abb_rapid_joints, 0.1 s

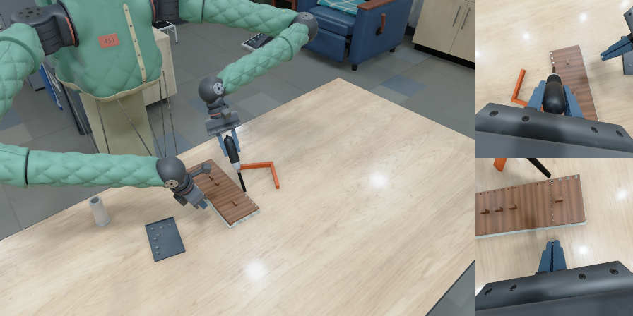R joints 81 42 -103 106 -91 51 -30, 725 -66 834, 1 42 -91, 100 2 1, 2. L joints 78 45 -94 129 -135 81 58, 668 100 930, 50 -4 -87, -44 -87 -21, 32. Torso joints 702. Base. Camera 1422 -450 1693, -61 46 -65, 62 78 -2
T_ROB_R: MoveAbsJ [81.3,41.8,-103.5,106.0,-90.7,50.6,-29.9], vmax, fine, tool0;
T_ROB_R: g_MoveTo 1.6;
T_ROB_L: MoveAbsJ [78.2,45.1,-94.3,128.6,-134.8,81.0,58.2], vmax, fine, tool0;
T_ROB_L: g_MoveTo 32.4;
Set_torso [702.4];
Set_base [0.0,0.0,0.0];

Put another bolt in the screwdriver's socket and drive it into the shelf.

T_ROB_R: MoveAbsJ [81.2,41.2,-103.1,106.1,-90.4,50.6,-28.2], vmax, fine, tool0;
T_ROB_R: g_MoveTo 0.3;
T_ROB_L: MoveAbsJ [78.3,45.0,-94.3,128.6,-134.7,81.1,58.2], vmax, fine, tool0;
T_ROB_L: g_MoveTo 0.0;
Set_base [0.0,-0.1,0.0];
